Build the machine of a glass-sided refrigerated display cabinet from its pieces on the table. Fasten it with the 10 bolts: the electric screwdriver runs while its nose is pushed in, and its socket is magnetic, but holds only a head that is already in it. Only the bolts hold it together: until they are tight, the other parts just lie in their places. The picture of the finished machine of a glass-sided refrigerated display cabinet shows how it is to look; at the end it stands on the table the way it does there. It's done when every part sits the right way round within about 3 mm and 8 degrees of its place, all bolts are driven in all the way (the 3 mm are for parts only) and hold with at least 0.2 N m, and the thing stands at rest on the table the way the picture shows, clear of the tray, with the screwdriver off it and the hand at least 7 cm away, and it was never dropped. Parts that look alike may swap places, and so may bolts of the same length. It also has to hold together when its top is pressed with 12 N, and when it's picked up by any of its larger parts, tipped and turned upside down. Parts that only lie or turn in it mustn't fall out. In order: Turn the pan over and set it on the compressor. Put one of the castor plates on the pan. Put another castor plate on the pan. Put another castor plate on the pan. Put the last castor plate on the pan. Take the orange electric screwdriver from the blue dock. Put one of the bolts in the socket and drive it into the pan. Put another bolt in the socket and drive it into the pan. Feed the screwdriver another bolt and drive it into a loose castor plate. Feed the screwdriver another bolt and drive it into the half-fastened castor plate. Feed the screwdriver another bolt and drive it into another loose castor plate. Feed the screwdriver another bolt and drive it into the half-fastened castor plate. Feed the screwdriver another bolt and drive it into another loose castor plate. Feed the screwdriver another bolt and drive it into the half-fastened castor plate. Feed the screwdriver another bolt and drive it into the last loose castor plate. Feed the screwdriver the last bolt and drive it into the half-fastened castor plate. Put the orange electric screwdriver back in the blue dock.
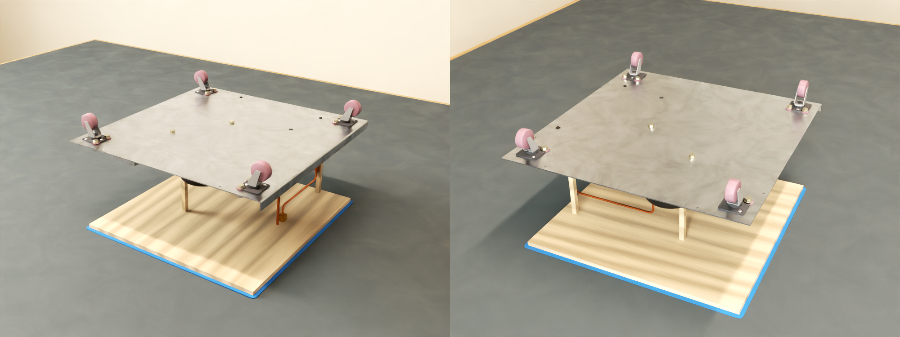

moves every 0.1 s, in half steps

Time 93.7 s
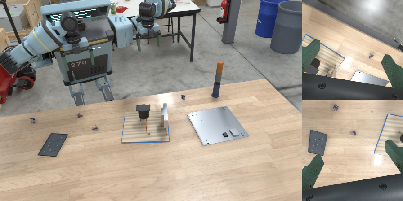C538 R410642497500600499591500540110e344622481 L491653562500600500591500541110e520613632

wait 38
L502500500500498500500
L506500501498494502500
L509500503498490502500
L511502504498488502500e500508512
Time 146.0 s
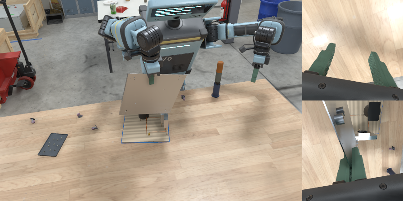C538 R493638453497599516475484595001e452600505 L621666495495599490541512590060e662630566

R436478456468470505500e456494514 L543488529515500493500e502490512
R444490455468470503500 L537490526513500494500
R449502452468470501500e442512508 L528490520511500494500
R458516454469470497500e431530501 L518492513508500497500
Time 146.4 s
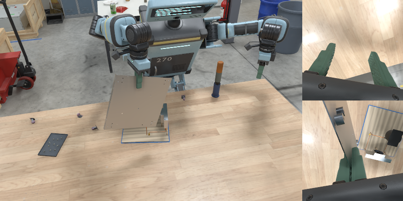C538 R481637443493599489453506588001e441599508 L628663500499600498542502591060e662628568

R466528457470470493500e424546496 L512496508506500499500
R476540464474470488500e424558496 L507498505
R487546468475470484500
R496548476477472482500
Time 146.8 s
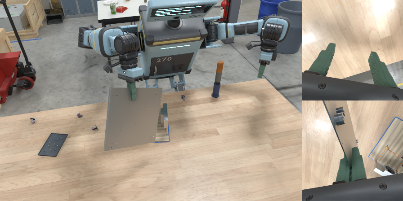C538 R476647434507595469436528572001e425611508 L629663501499600500542500591060e662628568

R505544483476470480500
R508542488480470477500
R509538494482470475500
R511538502484470474500
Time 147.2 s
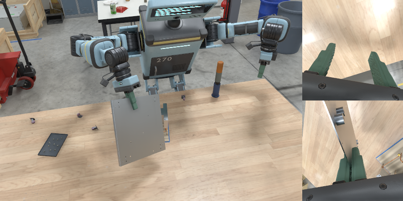C538 R478657432531586458429550550001e412621511 L629663501499600500542500591060e662628568

R512534508484470474500
R513532514486472474500
R512528520487472472500
R508528525491472471500
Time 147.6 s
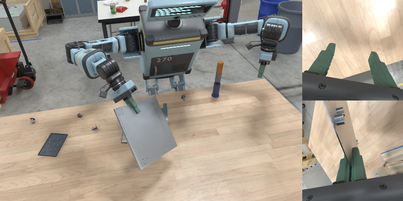C538 R480664435555573459432568528001e402633516 L629663501499600500542500591060e662628568

R505526530491472471500
R502524534491472471500
R500522538493472473500
R499520541495474472500
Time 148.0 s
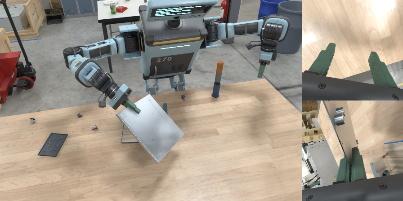C538 R481670442574560469441580512001e396642522 L629663501499600500542500591060e662628568

R497518545497474472500
R492518548497476472500
R490518548499476472500
R484516549501476471500
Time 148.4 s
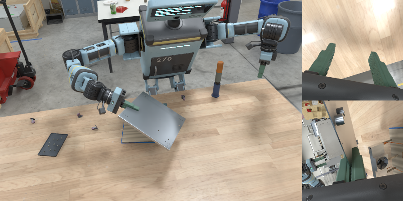C538 R479675453590540486459591499001e392649528 L629663501499600500542500591060e662628568

R480516550502474473500
R476516553502476473500
R473518555504476473500
R471524556506476475500
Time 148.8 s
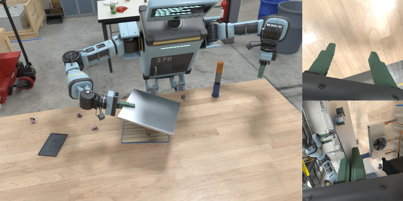C538 R473679465597523505478597495001e390654532 L629663501499600500542500591060e662628568

R470528554506478475500
R472532549506480477500
R473534543507482479500
R478532536507484483500
